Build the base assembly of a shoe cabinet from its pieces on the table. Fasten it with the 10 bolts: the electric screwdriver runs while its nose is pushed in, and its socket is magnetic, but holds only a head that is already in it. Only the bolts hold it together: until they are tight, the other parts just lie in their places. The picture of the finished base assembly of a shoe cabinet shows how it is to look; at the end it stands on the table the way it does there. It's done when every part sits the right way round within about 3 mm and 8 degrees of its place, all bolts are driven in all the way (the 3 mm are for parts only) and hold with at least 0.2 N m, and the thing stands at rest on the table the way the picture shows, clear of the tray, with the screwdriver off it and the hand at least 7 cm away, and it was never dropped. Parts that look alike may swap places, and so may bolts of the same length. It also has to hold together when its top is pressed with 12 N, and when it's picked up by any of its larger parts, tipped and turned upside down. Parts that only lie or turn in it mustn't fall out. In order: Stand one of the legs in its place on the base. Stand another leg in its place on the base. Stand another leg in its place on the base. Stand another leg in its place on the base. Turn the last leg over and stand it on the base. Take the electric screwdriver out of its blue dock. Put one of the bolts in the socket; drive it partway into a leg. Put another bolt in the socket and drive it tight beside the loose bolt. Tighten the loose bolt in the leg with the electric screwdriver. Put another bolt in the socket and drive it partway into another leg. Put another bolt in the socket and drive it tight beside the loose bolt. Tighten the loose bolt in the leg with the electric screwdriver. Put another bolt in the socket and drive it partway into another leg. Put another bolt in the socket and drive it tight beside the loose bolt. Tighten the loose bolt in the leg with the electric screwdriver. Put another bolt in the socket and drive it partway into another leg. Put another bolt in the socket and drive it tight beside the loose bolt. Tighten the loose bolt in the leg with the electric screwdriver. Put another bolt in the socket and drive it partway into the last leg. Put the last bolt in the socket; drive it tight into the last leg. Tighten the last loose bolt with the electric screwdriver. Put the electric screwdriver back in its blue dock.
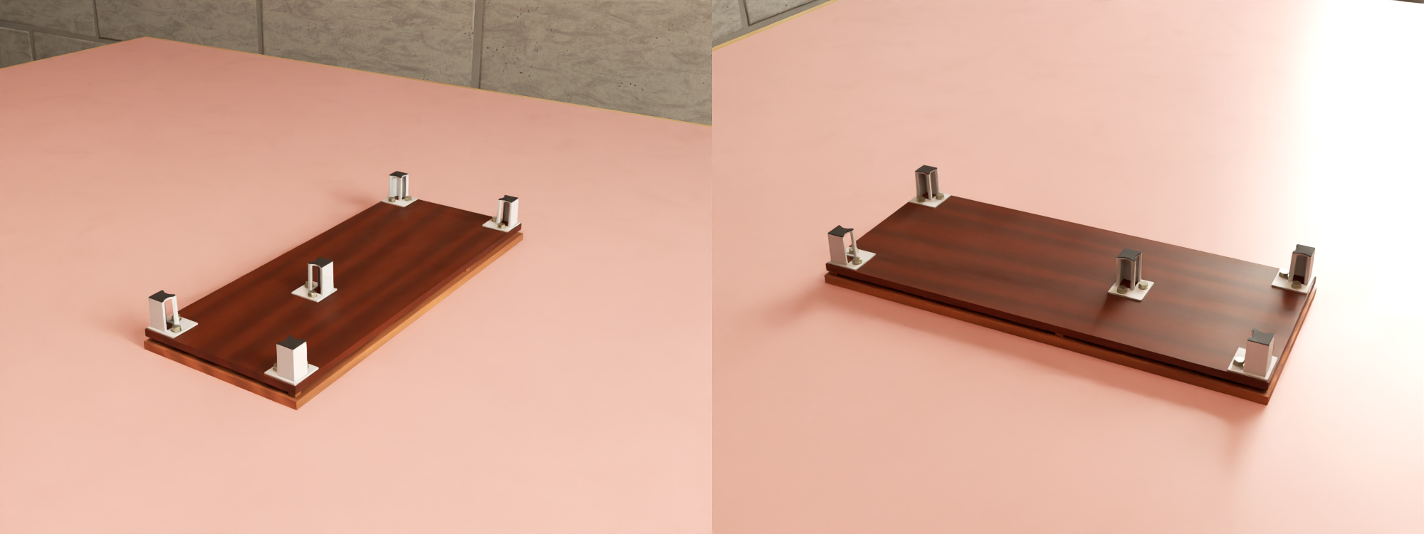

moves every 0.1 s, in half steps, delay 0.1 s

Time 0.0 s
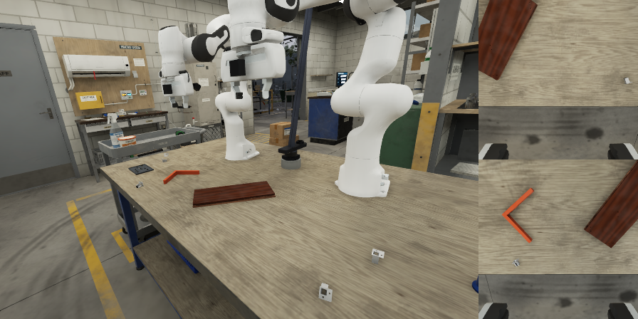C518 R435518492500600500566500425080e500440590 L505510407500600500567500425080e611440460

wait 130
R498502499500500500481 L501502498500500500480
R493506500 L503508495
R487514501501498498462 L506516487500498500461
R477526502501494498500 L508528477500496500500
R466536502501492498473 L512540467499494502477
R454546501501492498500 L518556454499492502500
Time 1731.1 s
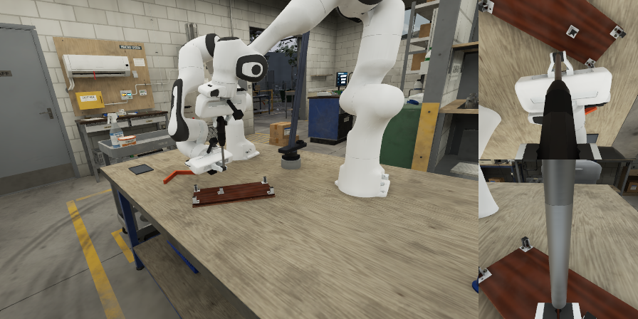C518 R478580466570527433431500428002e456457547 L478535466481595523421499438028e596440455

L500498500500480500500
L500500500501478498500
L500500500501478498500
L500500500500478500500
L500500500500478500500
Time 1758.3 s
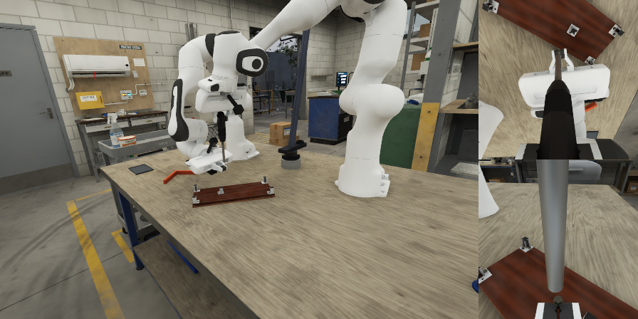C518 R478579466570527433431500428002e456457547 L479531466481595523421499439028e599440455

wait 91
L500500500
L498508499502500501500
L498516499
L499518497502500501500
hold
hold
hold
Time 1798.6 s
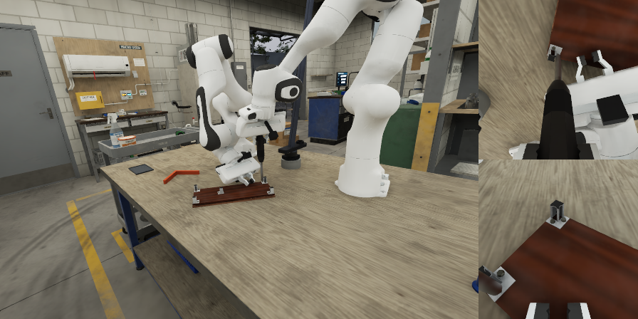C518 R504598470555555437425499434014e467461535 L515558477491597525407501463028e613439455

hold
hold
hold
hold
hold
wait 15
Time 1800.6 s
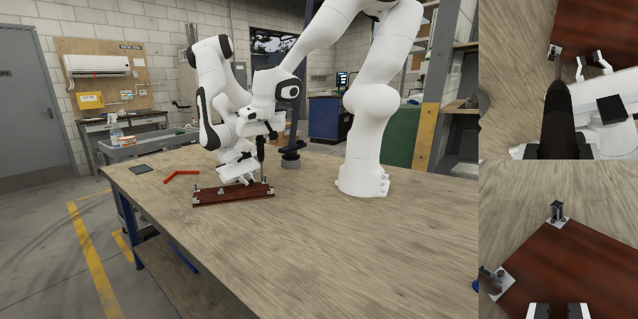C518 R504598470555555437425499434014e467461535 L515558477491597525407501463028e613439455

hold
hold
hold
hold
hold
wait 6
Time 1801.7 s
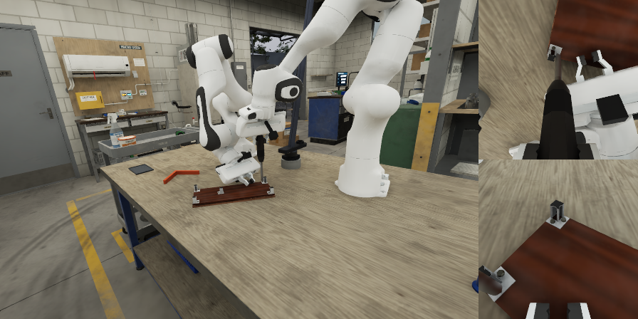C518 R504598470555555437425499434014e467461535 L515558477491597525407501463028e613439455

hold
hold
hold
hold
hold
hold
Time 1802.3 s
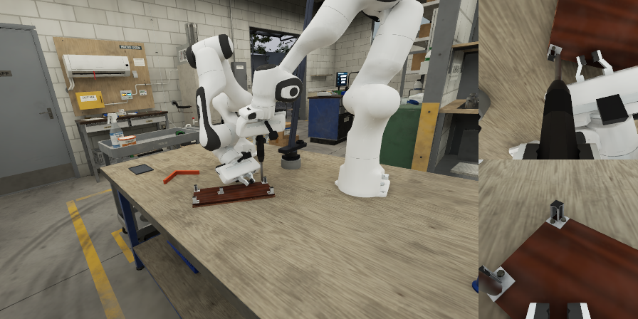C518 R504598470555555437425499434014e467461535 L515558477491597525407501463028e613439455

hold
hold
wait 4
L500500500
L500496500
L500494500
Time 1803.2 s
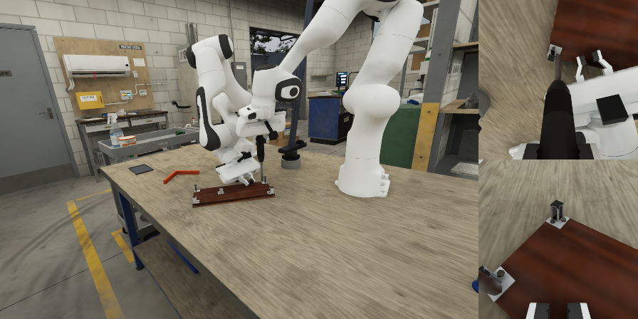C518 R504598470555555437425499434014e467461535 L515558477491597525407501463028e613439455

L500490500
L500490500
L500492500
hold
hold
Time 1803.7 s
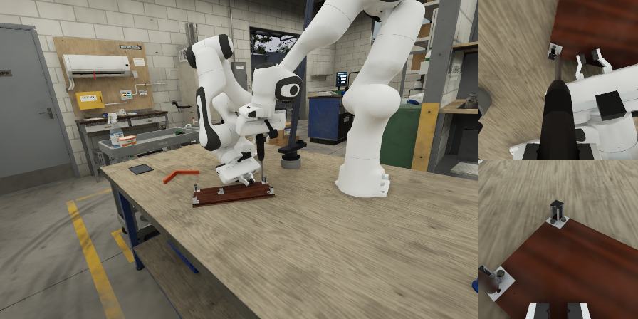C518 R504598470555555437425499434014e467461535 L515556477491597524407501463028e614440455

hold
hold
hold
hold
hold
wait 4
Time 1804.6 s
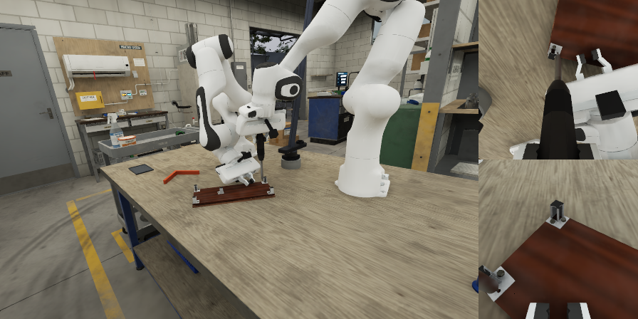C518 R504598470555555437425499434014e467461535 L515556477491597525407501463028e614440455

hold
hold
hold
hold
hold
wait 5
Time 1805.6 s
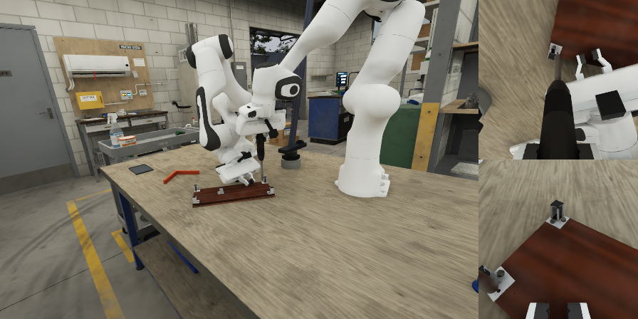C518 R504598470555555437425499434014e467461535 L515556477491597525407501463028e614440455

hold
hold
hold
hold
hold
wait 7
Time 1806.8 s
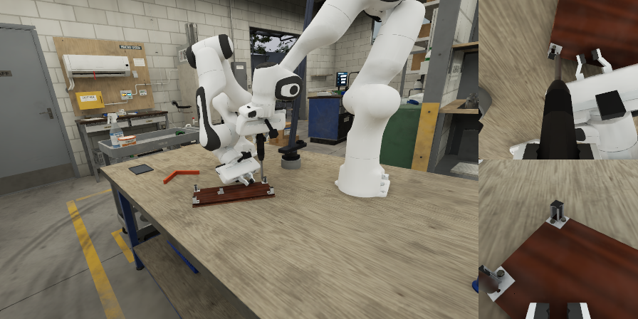C518 R504598470555555437425499434014e467461535 L515556477491597525407501463028e614440455

hold
hold
hold
hold
hold
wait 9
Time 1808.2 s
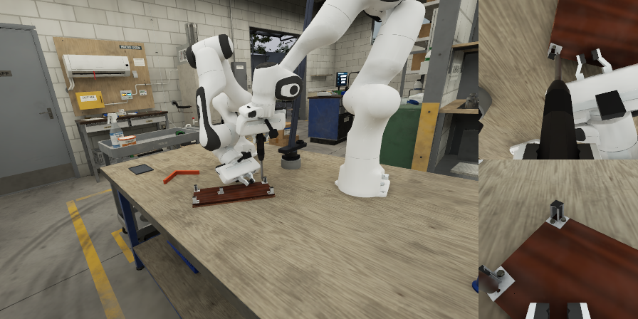C518 R504598470555555437425499434014e467461535 L515556477491597525407501463028e614440455

hold
hold
hold
hold
hold
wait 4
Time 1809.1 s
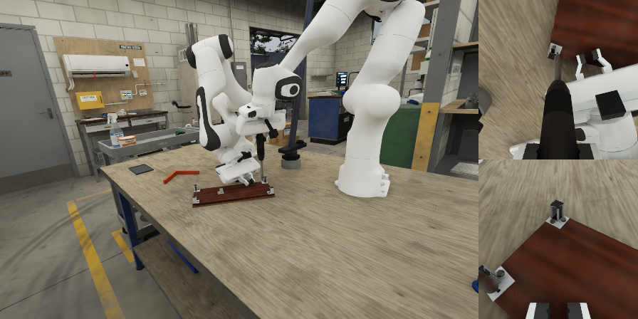C518 R504598470555555437425499434014e467461535 L515556477491597525407501463028e614440455

hold
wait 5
L498502499
L498504499501500498500
hold
hold
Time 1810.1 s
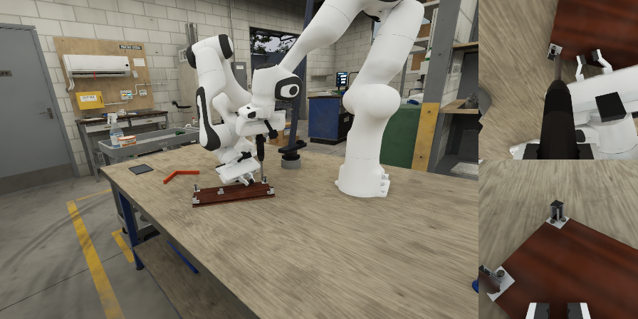C518 R504598470555555437425499434014e467461535 L515557477492596525407502463028e613439455

hold
hold
hold
hold
hold
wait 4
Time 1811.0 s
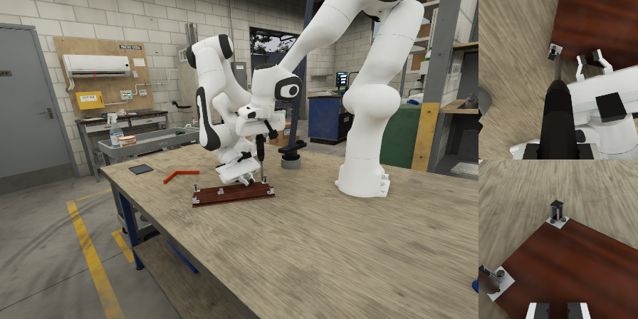C518 R504598470555555437425499434014e467461535 L515557477492596525407502463028e613439455

hold
hold
hold
hold
hold
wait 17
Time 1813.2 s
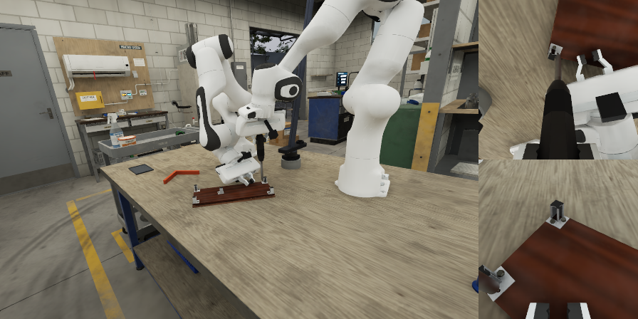C518 R504598470555555437425499434014e467461535 L515557477492596525407502463028e613439455

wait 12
L500500500
L500504500
L500506500
hold
L500500500
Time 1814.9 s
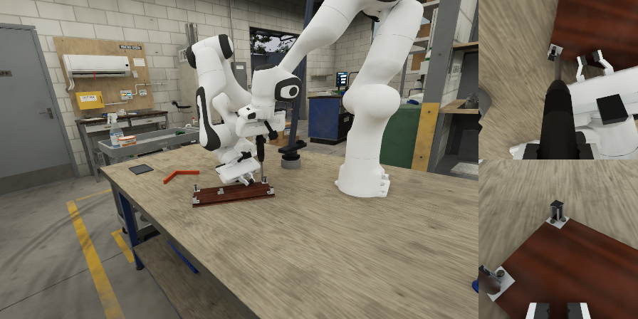C518 R504598470555555437425499434014e467461535 L515558477492596525407502463028e612439455

L500500500
hold
L500502500
hold
hold
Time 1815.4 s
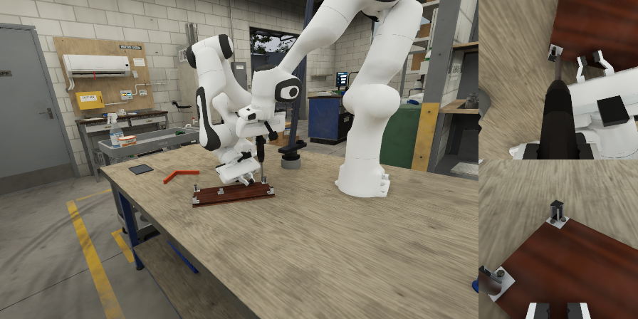C518 R504598470555555437425499434014e467461535 L515558477492596525407502463028e612439455

L500500500
hold
L500502500
hold
L500502500
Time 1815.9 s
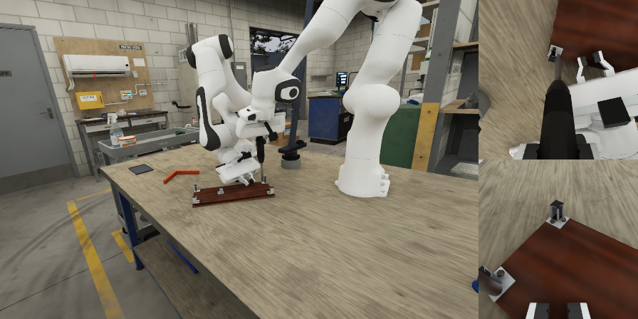C518 R504598470555555437425499434014e467461535 L515559477492597525407502463028e611439456

hold
hold
hold
hold
hold
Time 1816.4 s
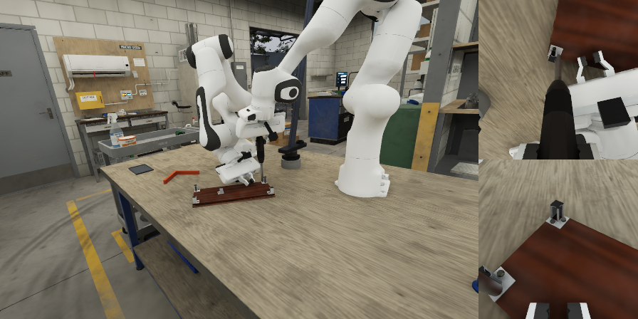C518 R504598470555555437425499434014e467461535 L515559477492596525407502463028e611439455

hold
hold
hold
hold
hold
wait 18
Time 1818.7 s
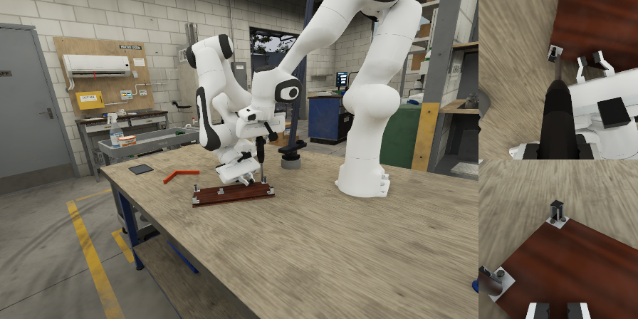C518 R504598470555555437425499434014e467461535 L515559477492596525407502463028e611439455

hold
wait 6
L501498498502500501500
L500496496502498501500
L499496497502498501500
L498498499
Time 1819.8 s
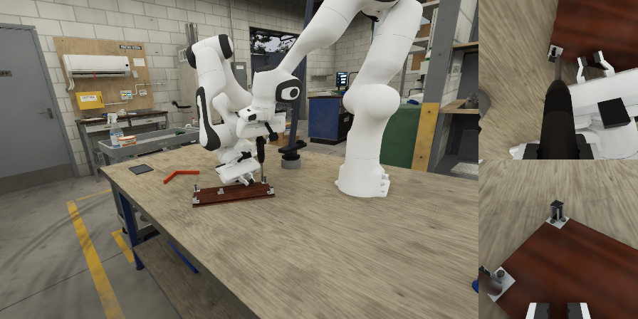C518 R504598470555555437425499434014e467461535 L515559477491596526407501462028e612439455

L500500500
L500502500
hold
L498502499
hold
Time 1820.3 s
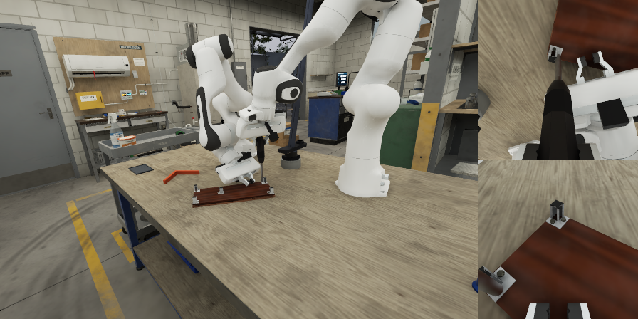C518 R504598470555555437425499434014e467461535 L515559477491596526407501462028e612439455

L500502500
hold
hold
hold
L500500500
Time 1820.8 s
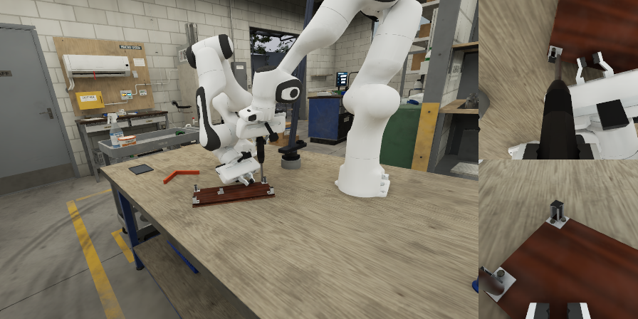C518 R504598470555555437425499434014e467461535 L515559476491596526407502462028e611439455

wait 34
L500502500
L500506500
L500508500
hold
hold
